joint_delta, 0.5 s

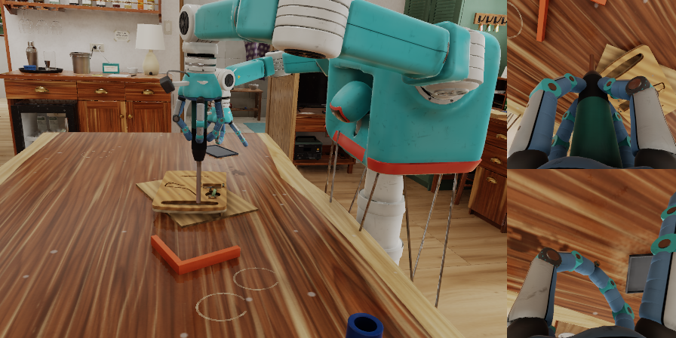R joints 51 74 -58 109 -100 81 -28, 423 -367 833, 0 0 -100, -29 -96 0, 0, tips 0 -6 111, 91 0 113, 0 6 111, -90 0 114. L joints 93 47 -77 93 -81 88 67, 486 146 979, 1 0 -100, 100 4 1, 24, tips 0 19 122, 17 0 122, 0 -19 123, -21 0 123. Torso joints 411. Base. Camera 477 953 1166, -12 -95 -30, -99 12 5

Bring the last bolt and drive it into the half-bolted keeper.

R548385486484466550702500t500501499i501500499m500498498r501500500 L494523502497501505474485t498472482i467501475m493538471r540501469 B500500500
